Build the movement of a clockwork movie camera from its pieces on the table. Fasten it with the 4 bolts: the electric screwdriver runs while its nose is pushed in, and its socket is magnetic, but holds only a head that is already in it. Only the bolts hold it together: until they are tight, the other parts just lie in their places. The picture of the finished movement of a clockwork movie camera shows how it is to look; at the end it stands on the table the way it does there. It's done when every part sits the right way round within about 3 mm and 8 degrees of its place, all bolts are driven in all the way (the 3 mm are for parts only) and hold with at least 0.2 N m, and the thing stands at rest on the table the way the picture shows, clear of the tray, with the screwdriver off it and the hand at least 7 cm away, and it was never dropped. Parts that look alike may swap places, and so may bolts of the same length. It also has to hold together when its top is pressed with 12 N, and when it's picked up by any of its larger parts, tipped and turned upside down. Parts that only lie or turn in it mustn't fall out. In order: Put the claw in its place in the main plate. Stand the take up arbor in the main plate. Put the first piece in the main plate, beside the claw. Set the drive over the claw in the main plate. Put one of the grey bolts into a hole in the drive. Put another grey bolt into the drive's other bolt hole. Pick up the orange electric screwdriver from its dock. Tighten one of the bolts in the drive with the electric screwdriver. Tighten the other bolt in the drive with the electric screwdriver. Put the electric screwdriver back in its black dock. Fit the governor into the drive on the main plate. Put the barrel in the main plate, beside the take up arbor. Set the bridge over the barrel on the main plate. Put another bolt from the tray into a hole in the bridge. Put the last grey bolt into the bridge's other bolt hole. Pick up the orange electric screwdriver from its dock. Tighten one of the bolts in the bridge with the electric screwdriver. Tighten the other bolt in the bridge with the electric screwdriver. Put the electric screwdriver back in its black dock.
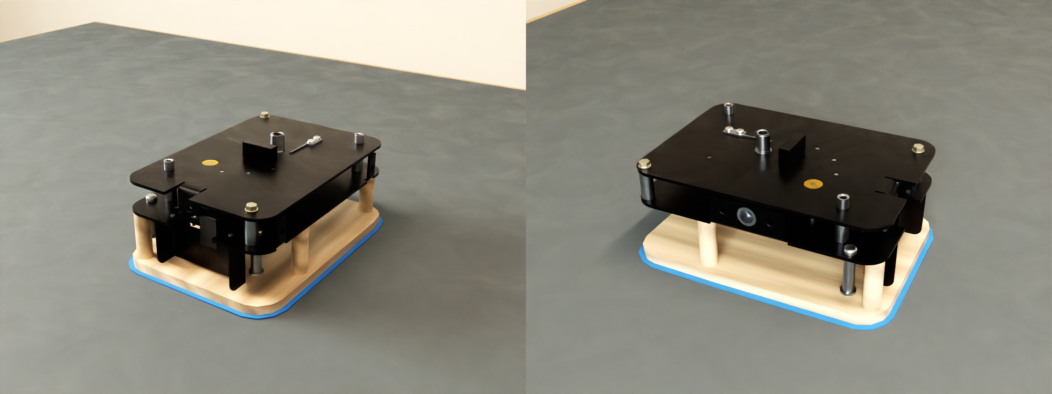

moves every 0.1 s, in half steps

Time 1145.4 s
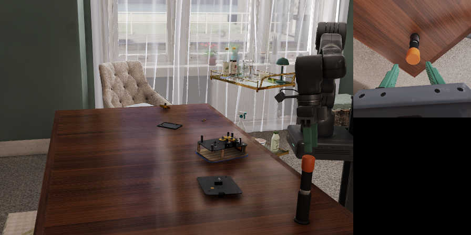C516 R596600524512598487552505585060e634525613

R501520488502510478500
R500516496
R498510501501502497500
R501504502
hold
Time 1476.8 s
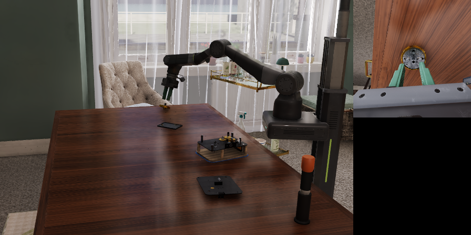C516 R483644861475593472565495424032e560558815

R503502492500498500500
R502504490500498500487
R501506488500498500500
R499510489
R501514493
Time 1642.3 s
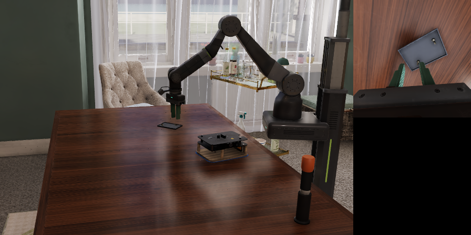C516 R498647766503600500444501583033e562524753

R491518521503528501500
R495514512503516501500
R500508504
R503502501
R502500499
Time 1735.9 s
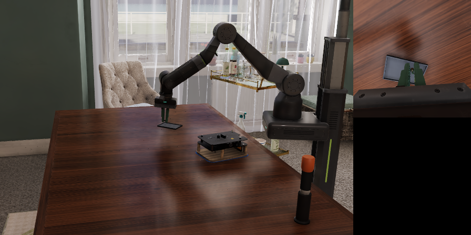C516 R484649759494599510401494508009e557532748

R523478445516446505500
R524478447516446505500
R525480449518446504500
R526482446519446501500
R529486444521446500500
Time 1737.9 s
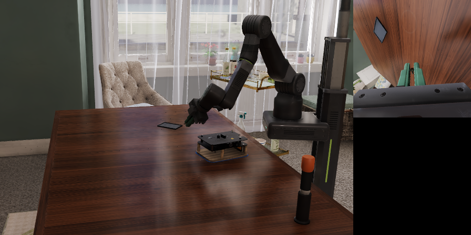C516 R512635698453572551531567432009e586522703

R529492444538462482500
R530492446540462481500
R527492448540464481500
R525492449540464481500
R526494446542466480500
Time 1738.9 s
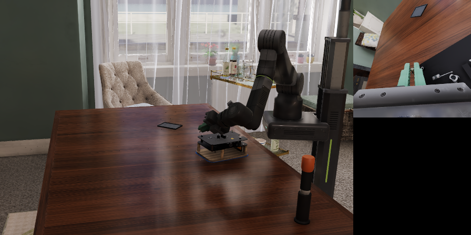C516 R526630667440547565576559528009e598536679

R526494446546474476500
R527494448546476476500
R528494445546478476500
R526496446546480476500
R524500451543484475500
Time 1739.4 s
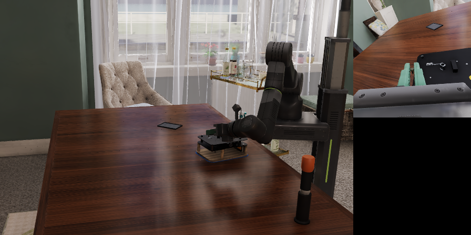C516 R533629651436532569576519562009e604548669

R520504460536488479500
R515510472525490487500
R510514484516494492500
R504512495
R503508501
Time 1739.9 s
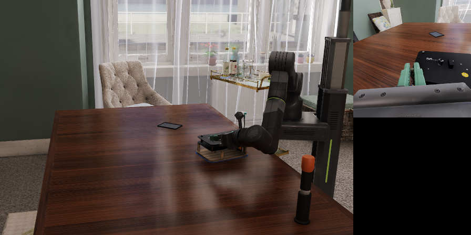C516 R536633646434526571573500568009e606557664

hold
R501500502
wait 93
R499502503
R497510504
R497514504
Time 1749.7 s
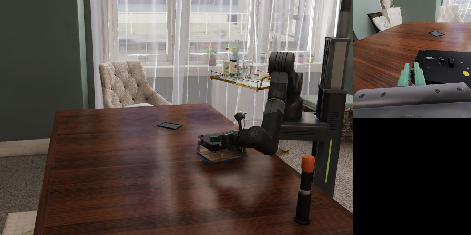C516 R535634646434526571573500568009e606558663

R499510503
R501504502500498500500
R501502502
hold
hold
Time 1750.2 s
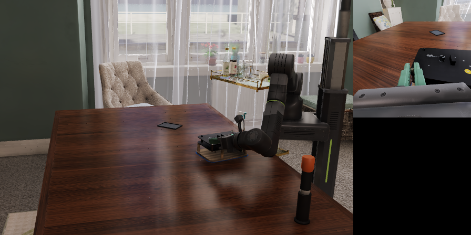C516 R535636646434526570573500569009e606559663

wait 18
R501502502
R499504503
R499504503
R501504502
hold
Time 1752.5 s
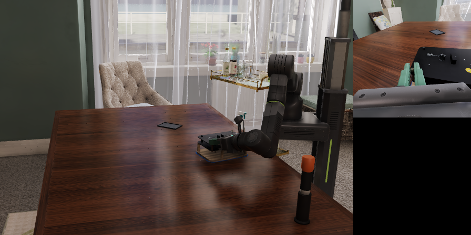C516 R535637646434526570573500569009e606560663

hold
hold
hold
hold
hold
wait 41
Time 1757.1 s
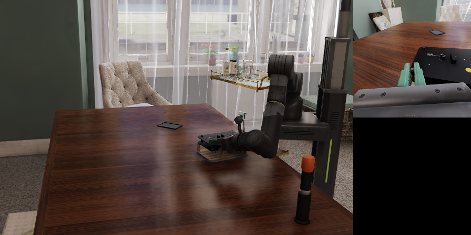C516 R535637646434526570573500569009e606560663

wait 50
R502500504500500500515
R502500504500500500503
hold
hold
hold
R501500502
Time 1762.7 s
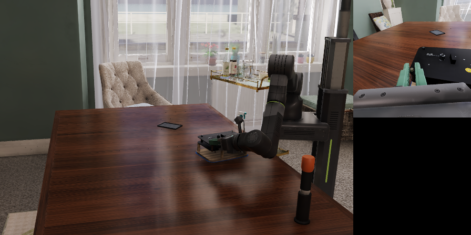C516 R535637646434526570573500569012e606560663

hold
hold
hold
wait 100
R499498503
R498494501
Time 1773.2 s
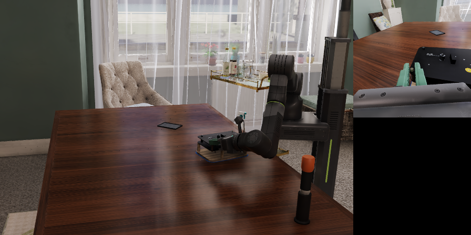C516 R535637646434525570573500569012e606560663

R500482500
R501470502
R502456504
R502442504
R502428504
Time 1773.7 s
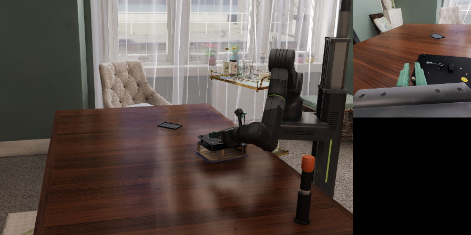C516 R535628646434526570573500569012e607553665

R503418505
R504414507
R501414506
R500420504
R500430504
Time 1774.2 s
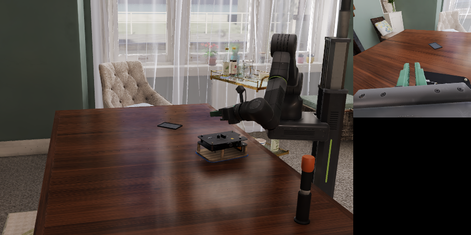C516 R535605647434526570573500569012e609538672

R499444503
R497460499
R499478498
R500490500
hold
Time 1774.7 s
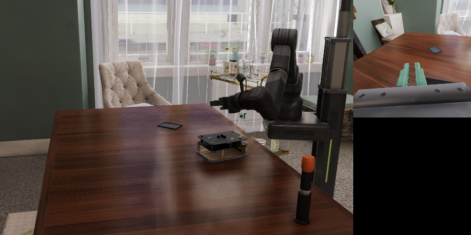C516 R535596647434526570573500569012e610534675

hold
hold
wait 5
B499502500
B497509500
B494520500
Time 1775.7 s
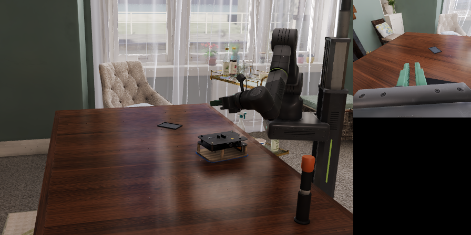C516 R535596646434526570573500569012e610534673

B490531500
B486541500
B483549500
B481555500
B481559500
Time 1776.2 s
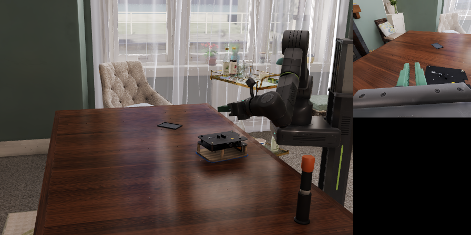C516 R541596621434526570573500569012e616534649

B480560500
B480559500
B481555500
B484549501
B486542500
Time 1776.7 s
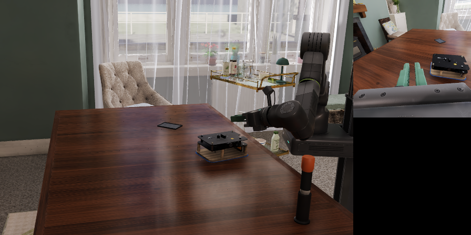C516 R549596589434526570573500569012e624534617

B489533500
B493522500
B497510500
hold
hold
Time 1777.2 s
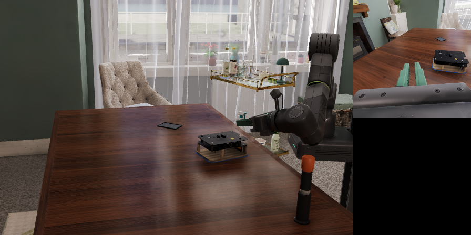C516 R551596578434526570573500569012e626534606

hold
hold
hold
hold
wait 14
R503498501499500498506
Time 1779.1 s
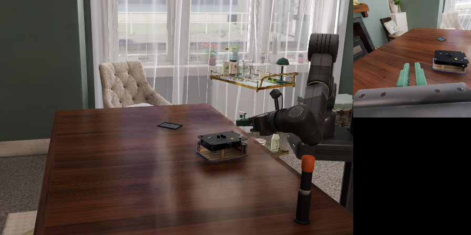C516 R551596578434526570573500569012e626534606

R508498494495500496500
R517496484488500490509
R528496472480500479500
R539494459472500472518
R549494447466500466500
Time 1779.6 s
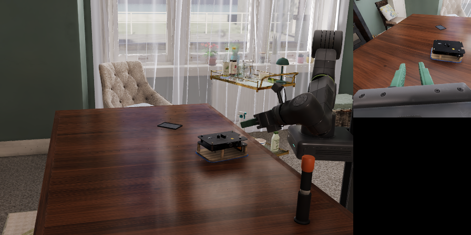C516 R557595572439545565573499569030e630531607

R553496438462498461509
R554500435461498460500
R555502437461500460509
R555506433459500461500
R559506431459498461508
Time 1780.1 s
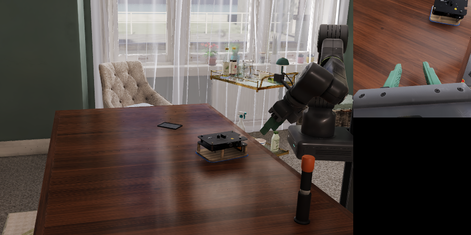C516 R572596553463584540571498570048e635526609

R559508431461498460500
R559508431459498461504
R559510433459498461500
R559512435460500462500
R553514438463500463500
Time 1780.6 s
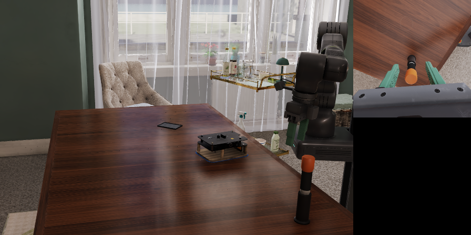C516 R589599534497600504569499572060e634524611

R548514445467498468500
R534520462476500476500
R520522478485500485500
R509518491492500493500
R502510499
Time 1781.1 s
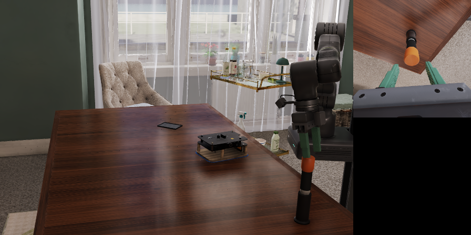C516 R597604523516597485569500573060e633525611

R499504503
hold
hold
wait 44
R501498502500500500503
R499502503
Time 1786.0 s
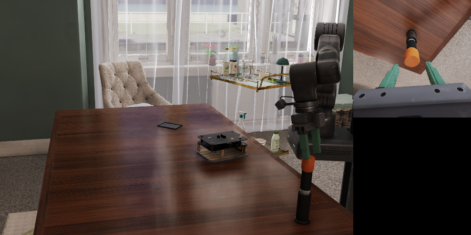C516 R597604523516597484569500573060e632525611

R497508504499500498496
R497516504
R498522505500500500491
R501526506
R502528504
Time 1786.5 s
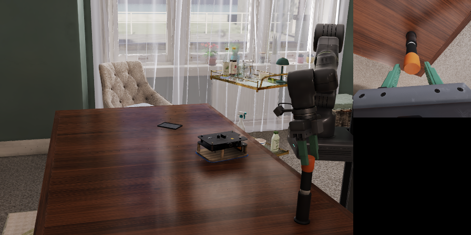C516 R596610524517597484569500573054e632526611

R501528502
R501526502500500500497
R502520504
R499514503
hold
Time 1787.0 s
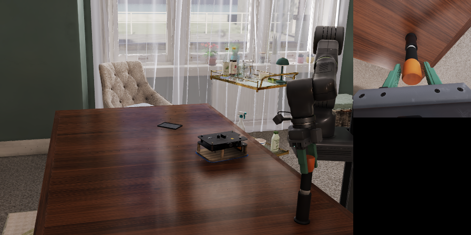C516 R596616524517597484569500573051e631528609

hold
R501498502500500500460
R501500502500500500460
R501500502500500500490
R501500502500500500490
R501500502500500500490
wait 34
R501498502
R499492503
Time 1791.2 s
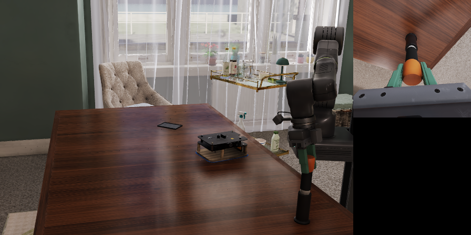C516 R596616524517597485569499573038e631528609

R500482504
R500468504
R502456504
R501448502
R501446502
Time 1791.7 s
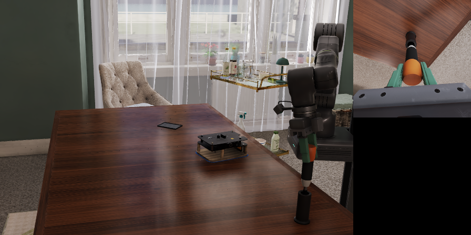C516 R596607525517597485569499573038e632525611

R499452503
R500454500
R500456500
R501458502
R500458504
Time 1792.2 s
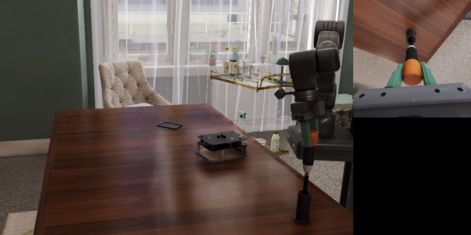C516 R596595524517597485569499573038e632523613

R498460510
R495464521
R491466539
R487470566
R485476587
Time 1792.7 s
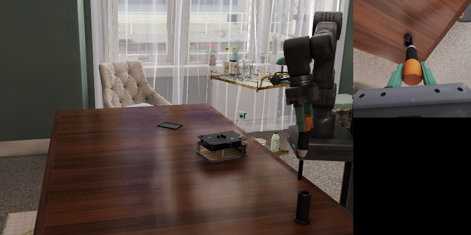C516 R593587535517597484569500573038e633516621

R484480599
R484482603
R482484604
R482486604
R480488603
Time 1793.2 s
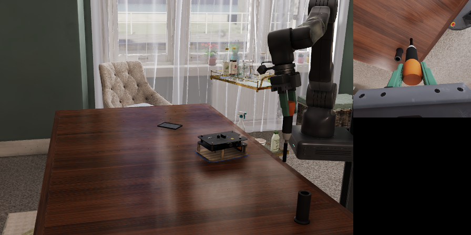C516 R588583564517597484569500573038e635502641

R478488604
R477488602
R478490600
R481492598
R483492597
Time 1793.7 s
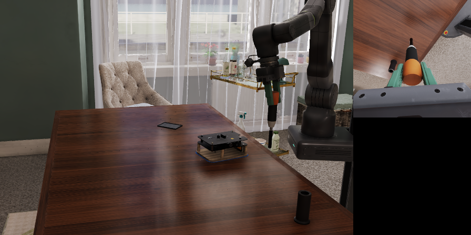C516 R583582591517597484569500573038e638494658

R484492599
R482494600
R481498601
R480502599
R481502598
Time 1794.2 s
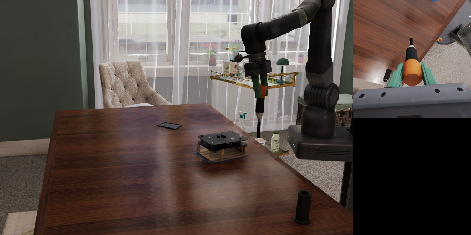C516 R577582619517597484569500572038e641490671

R482498600
R481494602
R480496603
R479498606
R480500608
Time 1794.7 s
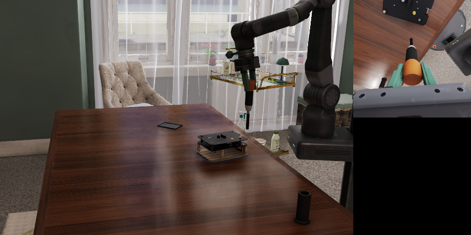C516 R572582647517597484569500573038e644488680

R478504604501500502500
R477508602
R478508600
R480508596
R485512592
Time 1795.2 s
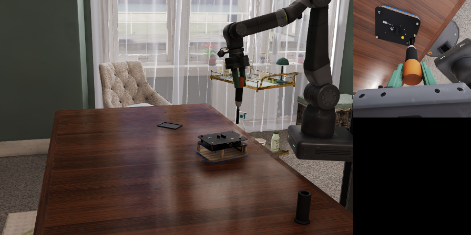C516 R566585675516597484569500572038e642488685

R487518579
R489520553
R492518531
R496514514
R500508504
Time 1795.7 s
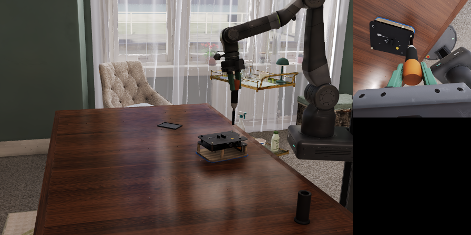C516 R564590685516597484569500572038e637489686

hold
hold
hold
hold
hold
hold
hold
R503498501
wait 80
R500500500
R499506498
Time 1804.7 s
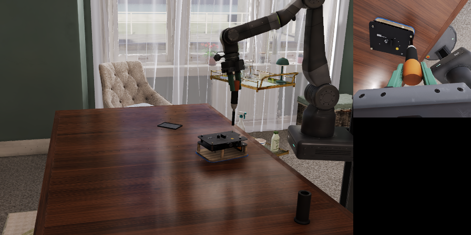C516 R564591685516597485569500572038e637490686

R497514499
R498520501
R499518503
R499514503
R501506502
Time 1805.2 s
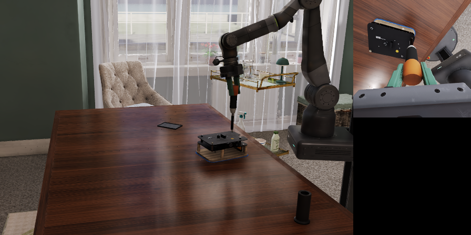C516 R563596686516597485569500573038e633490686

R503500501
hold
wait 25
R503498501
R503500501
R500500500
